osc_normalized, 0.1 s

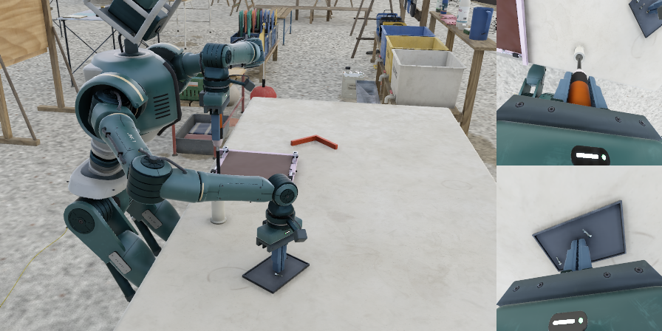R 501 -343 16, 0 0 -100, -63 -78 0, 2. L 305 -128 270, 0 0 -100, 1 -100 0, 30. Base. Camera 586 -1358 738, -14 90 -41, 99 16 1

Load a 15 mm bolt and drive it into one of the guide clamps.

[-0.013, 0.026, 0.053, 0.050, -0.002, -0.032, 1.00, 0.065, 0.015, 0.009, 0.000, 0.000, 0.000, 1.00, 0.000, 0.000, 0.000]
